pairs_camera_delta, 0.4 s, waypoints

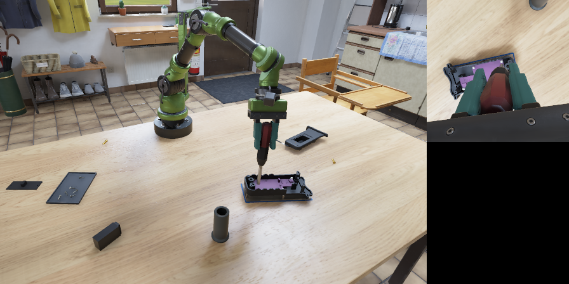R 141 6 739, -1 97 25, -100 0 -4, 32. Camera 584, 3 -86 -52

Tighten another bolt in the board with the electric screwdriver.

position x=+0 y=+3 z=-1 rotation rx=+0.0 ry=+0.0 rz=-0.1 grip=-32
